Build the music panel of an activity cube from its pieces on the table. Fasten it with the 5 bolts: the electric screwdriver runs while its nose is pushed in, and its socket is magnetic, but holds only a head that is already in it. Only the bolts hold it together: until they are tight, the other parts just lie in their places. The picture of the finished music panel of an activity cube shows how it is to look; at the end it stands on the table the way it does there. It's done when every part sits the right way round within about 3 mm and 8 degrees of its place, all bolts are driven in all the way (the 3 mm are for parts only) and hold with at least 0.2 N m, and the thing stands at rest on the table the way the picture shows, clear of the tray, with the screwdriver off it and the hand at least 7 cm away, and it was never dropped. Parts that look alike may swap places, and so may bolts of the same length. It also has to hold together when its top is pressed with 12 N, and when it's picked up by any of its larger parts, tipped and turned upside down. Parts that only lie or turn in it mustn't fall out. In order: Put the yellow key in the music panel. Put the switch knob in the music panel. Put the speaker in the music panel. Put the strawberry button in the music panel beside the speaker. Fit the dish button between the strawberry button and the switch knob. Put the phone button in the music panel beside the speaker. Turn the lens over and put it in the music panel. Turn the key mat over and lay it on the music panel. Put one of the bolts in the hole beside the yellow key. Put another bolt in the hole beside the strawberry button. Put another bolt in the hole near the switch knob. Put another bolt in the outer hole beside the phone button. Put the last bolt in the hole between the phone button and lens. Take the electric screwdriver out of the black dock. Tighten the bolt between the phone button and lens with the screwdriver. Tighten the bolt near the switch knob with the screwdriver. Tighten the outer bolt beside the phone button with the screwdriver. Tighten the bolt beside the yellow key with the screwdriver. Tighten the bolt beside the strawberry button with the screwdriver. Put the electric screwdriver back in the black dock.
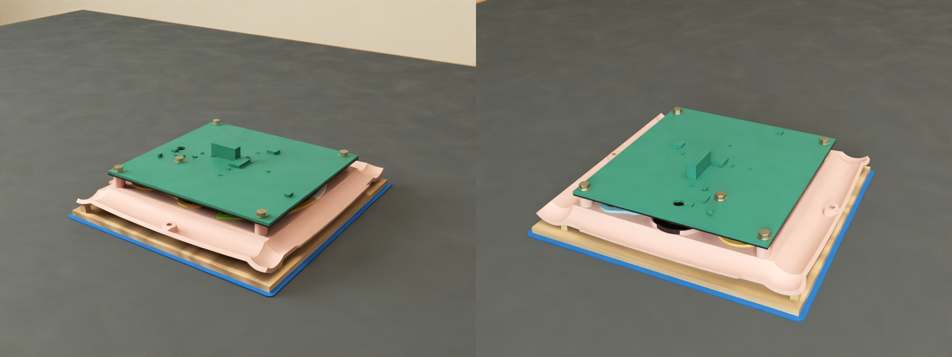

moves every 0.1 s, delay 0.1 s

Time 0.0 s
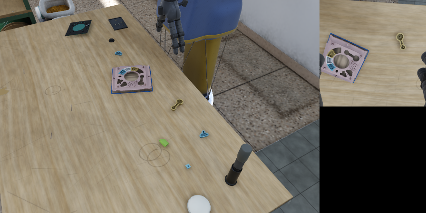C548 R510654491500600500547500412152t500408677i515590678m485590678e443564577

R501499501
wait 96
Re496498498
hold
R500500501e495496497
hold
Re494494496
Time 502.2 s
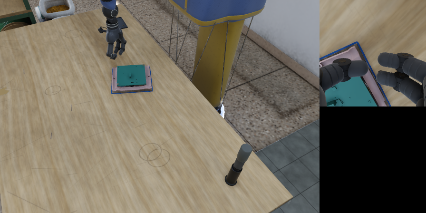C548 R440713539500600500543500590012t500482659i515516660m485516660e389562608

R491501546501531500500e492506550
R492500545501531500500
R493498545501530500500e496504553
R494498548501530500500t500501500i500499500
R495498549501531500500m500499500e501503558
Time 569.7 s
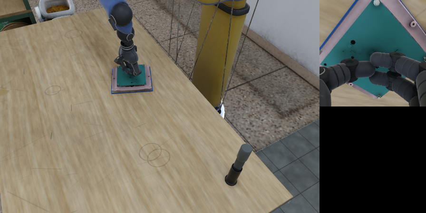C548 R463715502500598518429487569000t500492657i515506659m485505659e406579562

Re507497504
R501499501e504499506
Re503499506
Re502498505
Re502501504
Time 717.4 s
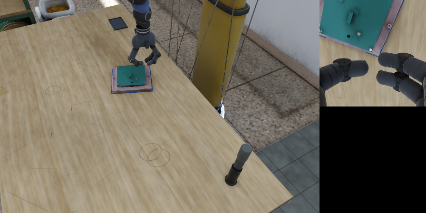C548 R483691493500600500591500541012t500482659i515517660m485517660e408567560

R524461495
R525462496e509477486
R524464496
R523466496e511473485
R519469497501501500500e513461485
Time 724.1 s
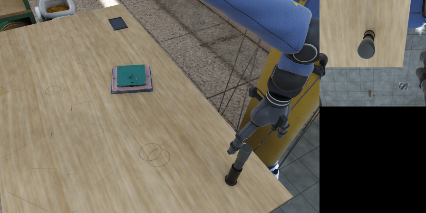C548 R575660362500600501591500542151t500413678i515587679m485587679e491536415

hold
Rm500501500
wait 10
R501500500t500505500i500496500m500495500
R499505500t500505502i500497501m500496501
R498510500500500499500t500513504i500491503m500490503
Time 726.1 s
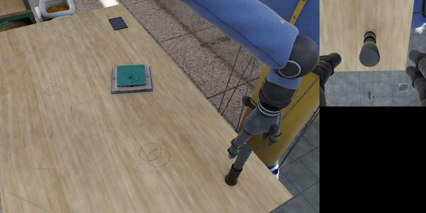C548 R573669362503600502591497541108t500437683i515568684m485568683e489544417

R497526499t500507497i500493498m500493498
R499527499t500509496i500491497m500490497
R500527500t500510496i500490497m500490497e501518500
R501528500t500514495i500486496m500486496
R501528500t500523492i500477494m500477494
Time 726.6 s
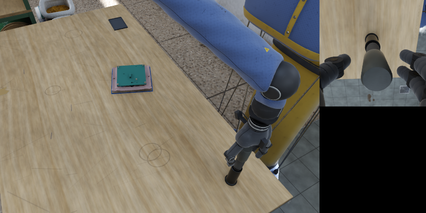C548 R571685361503600502591496541076t500453679i515553681m485552681e489554417

R502522501t500527491i500473493m500473493
R501516502t500526491i500473493m500473493
R500511502t500489504i500503502m500503502
R501510502t500480507i500511504
Rt500477507i500512504m500515505
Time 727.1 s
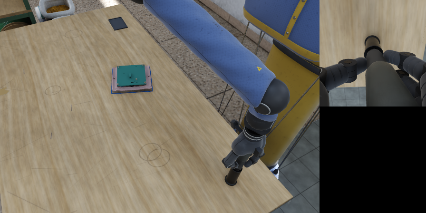C548 R571696361503600502591497541022t500479671i515526675m485523674e490562417

Rt500492502i500505501m500506501
Rt500501500i500501500
Ri500499500
Ri500499500
hold
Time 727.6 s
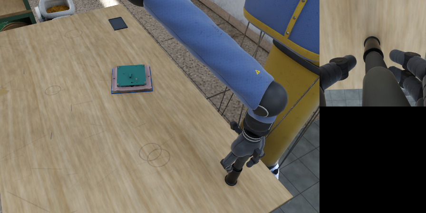C548 R571698362503600502591497541051t500462677i515536678m485536678e491564417

hold
R501500500
R501502500
R501502500
R501502500
R501502500
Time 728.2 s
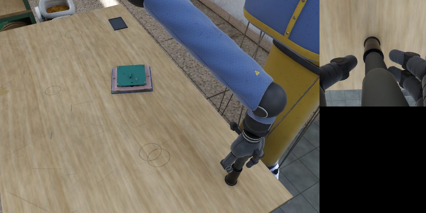C548 R571699362503600502591497541050t500463677i515536678m485536678e491564417

R501502500
R501499500
hold
hold
hold
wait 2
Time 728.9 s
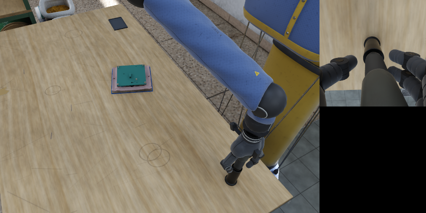C548 R571699362503600502591497541050t500463677i515536678m485536678e491565417

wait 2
Rt500502500m500499501
Rt500506500m500496501
Rm500495500
Rt500506500m500494500
Rt500506500m500494500
Rt500506500m500495500
Rt500506500m500494500
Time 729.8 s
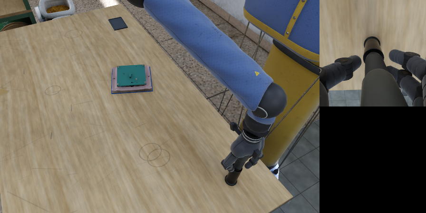C548 R571699362503600502591497541039t500471677i515536678m485530678e491565417

Rt500506500m500494500
Rt500506500m500494500
Rt500501500m500494500
Rm500494500
Rt500507497i500495499m500496498
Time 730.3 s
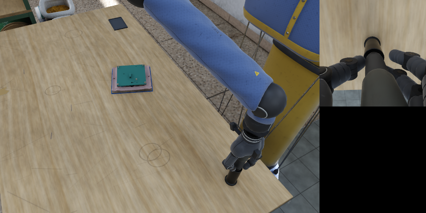C548 R571699362503600501591497541029t500477677i515536678m485522678e491565417

Rt500516494i500489498m500491496
Rt500523491i500484496m500485494
Rt500523491i500488497m500484494
Rt500523490i500494499m500481493
Ri500497500
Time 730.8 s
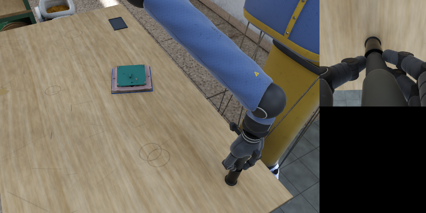C548 R571699361503600501591497541020t500480676i515524676m485521678e491565417

hold
Ri500496499
Rm500480493
hold
R503495501
R503489501
R502481501
R501474501i500496499m500480492
R501470500
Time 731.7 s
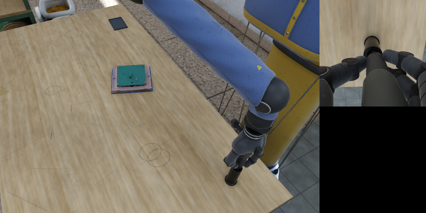C548 R571694362503600501591497541020t500481676i515525676m485521678e490562417

R501468500
R501466501
R501465502e495476503
R501466502m500479492
R499468504i500496499
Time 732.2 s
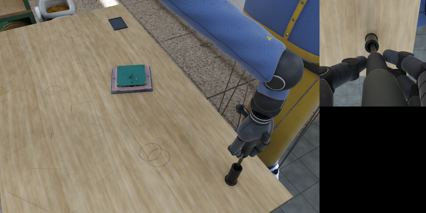C548 R571676363503600501591497541019t500481676i515525676m485521678e488550418

R490477513
R480490527e478491527
R473497536
R470499539
R470501540e472497542
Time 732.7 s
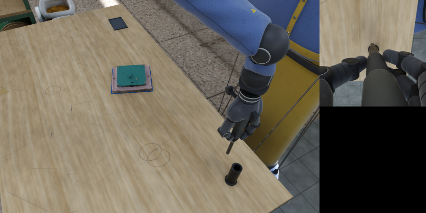C548 R563668373503600501591497541019t500481676i515525676m485521678e479542429

R471499536
R472499536
R473499537
R471498537501500500500m500479491e479494548
R472501537i500497499
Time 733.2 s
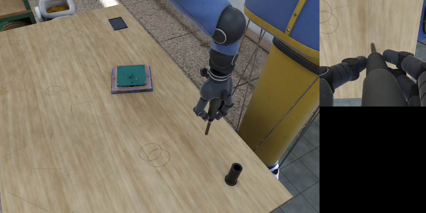C548 R544669396503600501591497541019t500481676i515525676m485521678e465541453

R471501537
R471499535e484495552
R473500536t500521491
R474499538e488496554
R474499538
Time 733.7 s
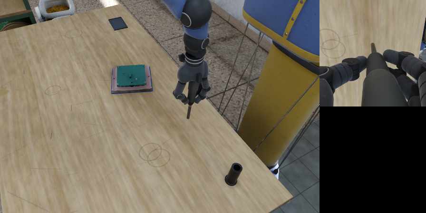C548 R528670418503600501591496541019t500481676i515525676m485521678e456539481

R473501537m500478491e493497557
R472502537
R471501537e498498560
R472501538
R472501539501501500500i500496500e504498560
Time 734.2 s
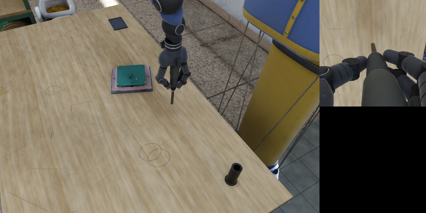C548 R511672439503600501591496541019t500481676i515526676m485521678e453538512

R474500538
R474499536e509497557
R473500537
R472502537e513500556
R471501538
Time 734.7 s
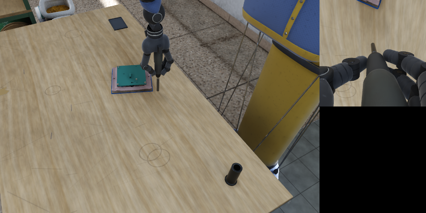C548 R497673458504600502591496540019t500481676i515525677m485521678e457537544

R471501539
R473502539e522513557
R473501537
R475503536
R475504533
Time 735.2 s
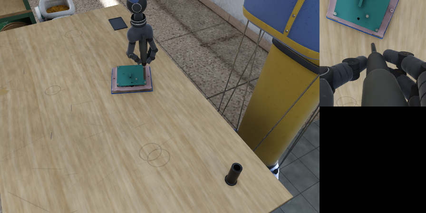C548 R479676482504600502591496540019t500481676i515525677m485521678e468540574

R480507526
R487511518m500477491e512511519
R493512510
R497510504e504514506
R500505500
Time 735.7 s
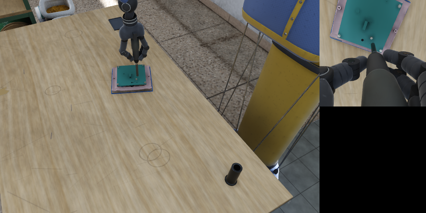C548 R470682493504600502591496540019t500481676i515525677m485521678e475545586

R502501500
hold
hold
hold
Rm500477490
hold
hold
hold
Ri500497499
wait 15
Ri500497500
hold
hold
hold
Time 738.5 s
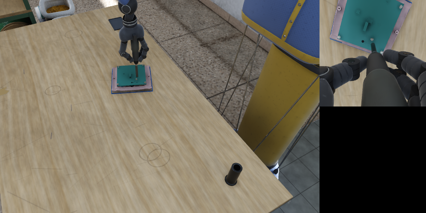C548 R470684494504600502591496540019t500482676i515526677m485521678e475547587

hold
R501499500
R500502502
R499504504
R499504505m500476490
R499504504
R499503501
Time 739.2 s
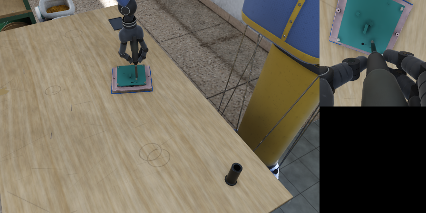C548 R469686495504600502591496540019t500482676i515526677m485521678e475548587

R499502500e501508502
R500501500e503511504
R501500500
hold
hold
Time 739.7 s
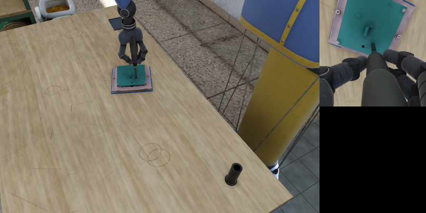C548 R469689496504600502591496540019t500482676i515526677m485521678e476552589

hold
hold
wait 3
R502498500
Rt500520491m500476489
R501499499
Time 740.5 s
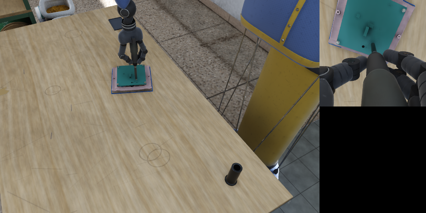C548 R469689496504600502591496540019t500482676i515526677m485521678e476551588

R501499499
hold
R502498500
R502499500
hold
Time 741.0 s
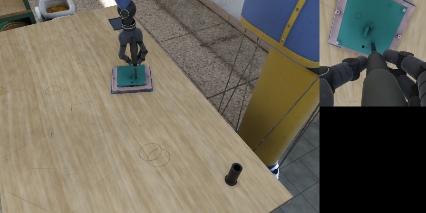C548 R469689496504600502591496540019t500482676i515526677m485521678e476552588

R501499499
R501499500
hold
hold
R500498501
hold
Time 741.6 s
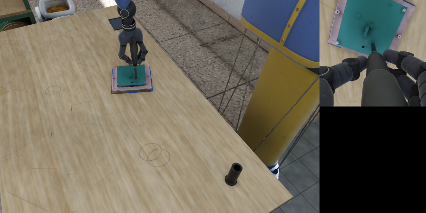C548 R469689496504600502591496540019t500482676i515526677m485521678e476552588

hold
R501499500
hold
R502498499
hold
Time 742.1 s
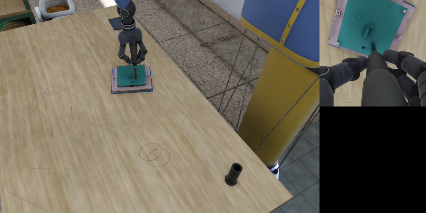C548 R468689496504600502591496540019t500482676i515526677m485521678e476552589

R502499499
hold
hold
hold
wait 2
Re520565523
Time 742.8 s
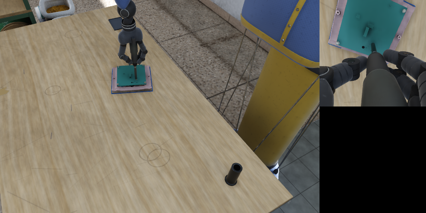C548 R468689496504600502591496540019t500482676i515526677m485521678e476552588

hold
Rt500520491i500491496m500482494
R500495504500500500500i500490496
R501497504
R501499502i500491497
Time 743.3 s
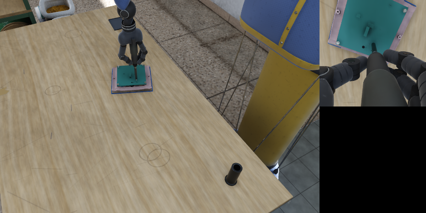C548 R468690496504600502591496541019t500482676i515526677m485522678e480567594

hold
R500499500
R500499499
R500499499
R500498499501500500500
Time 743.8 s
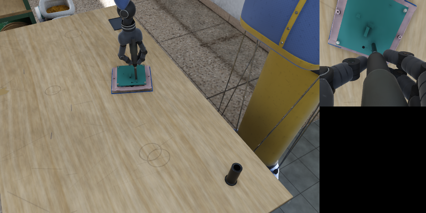C548 R468690496504600501591496541019t500482676i515526677m485522678e481568595

R501498498
R502498498
R503498499
R503498499
R503499500
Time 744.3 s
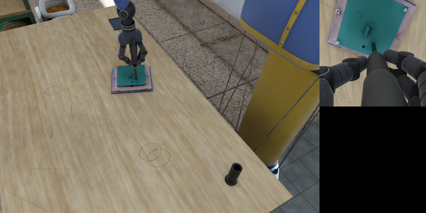C548 R468690496504600502591495541019t500482676i515526677m485522678e480568594

R503499500
R503498501i500492497
R503498501
R502499501
R502499502
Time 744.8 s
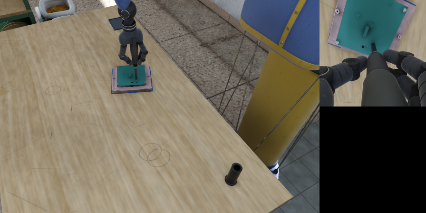C548 R469690496503600502591496541019t500482676i515526677m485522678e480568594

R501499502m500481493
hold
R501498500
R501499499
R501499498
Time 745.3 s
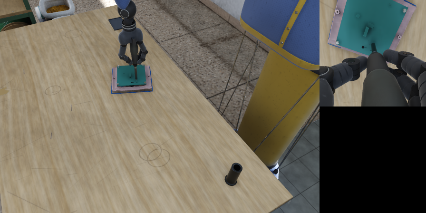C548 R469690496504600501591496541019t500482676i515526677m485522678e481568595

hold
hold
hold
Re516550510
hold
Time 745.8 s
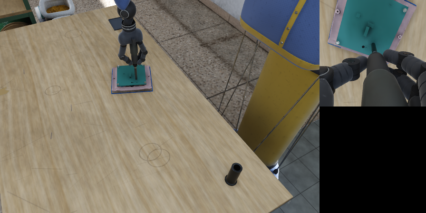C548 R468690496504600502591496541019t500482676i515526677m485522678e481568594

hold
R501499502
R501500502
R501501500
R501502500
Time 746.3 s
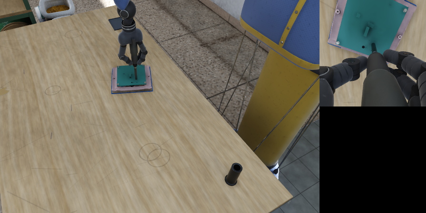C548 R468690496504600502591496541019t500482676i515526677m485522678e485581596

R502502500i500492498
Rm500480493
R502501500
R502502500
hold
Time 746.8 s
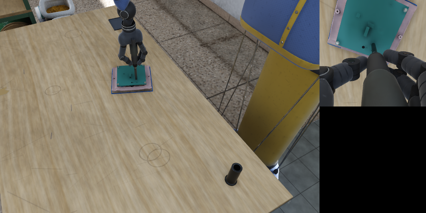C548 R468691496504600502591496541019t500482676i515526677m485522678e485581597

hold
R502502500
hold
hold
hold
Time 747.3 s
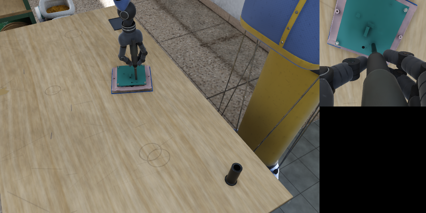C548 R468691496504600502591496541019t500482676i515526677m485522678e485581596

R501502500
Ri500493498
hold
R502502500
hold
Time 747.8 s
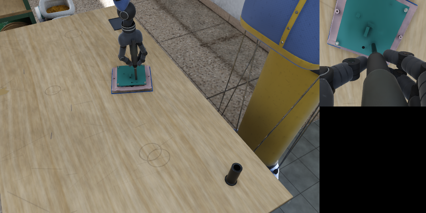C548 R468692496504600502591496541019t500482676i515526677m485522678e485581596

hold
hold
R502502500
hold
hold
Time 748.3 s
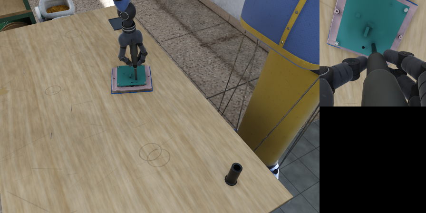C548 R468692496504600502591496541019t500482676i515526677m485522678e485582596

R502502500
hold
hold
R501502500
hold
